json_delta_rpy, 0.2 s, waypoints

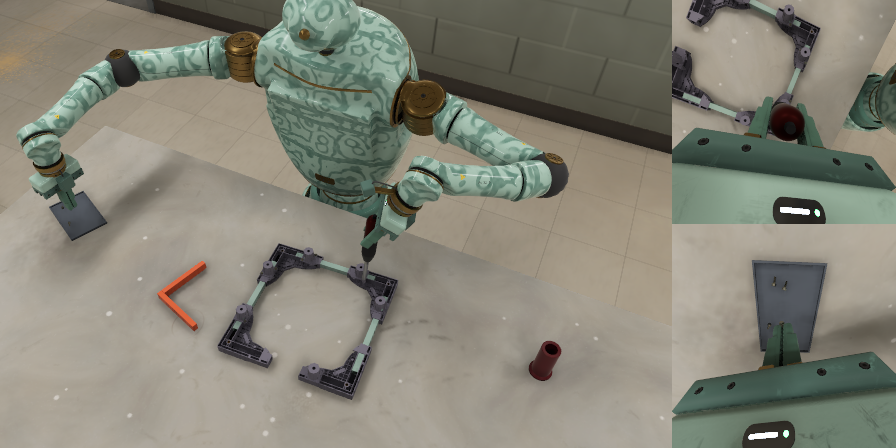R 568 -519 54, 0 0 -100, -99 16 0, 2. L 429 244 174, 15 -47 -87, -96 -26 -3, 32. Base. Camera 1201 548 1134, -60 -30 -74, -44 90 0

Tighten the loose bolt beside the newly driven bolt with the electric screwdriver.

{"right": {"position": {"x": 0.5, "y": 0.0, "z": 0.4}, "grip": 0.00}, "left": {"position": {"x": -10.8, "y": 16.6, "z": -4.0}, "rotation": {"roll": -4.7, "pitch": -1.7, "yaw": 0.1}, "grip": 0.20}}
